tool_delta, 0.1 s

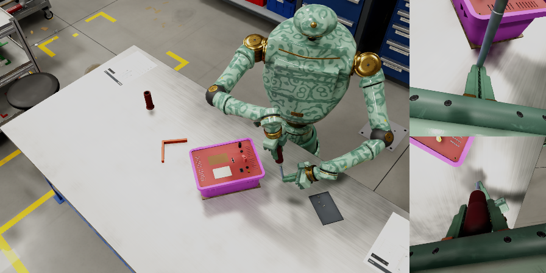R 230 1258 957, 21 98 -5, 54 -7 84, 35. L 278 1435 944, -74 63 24, 31 0 95, 2. Base. Camera 1521, -4 76 64, 100 6 0

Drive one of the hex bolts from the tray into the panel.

R500500499501500500487 L500500500500500500514 B500500500
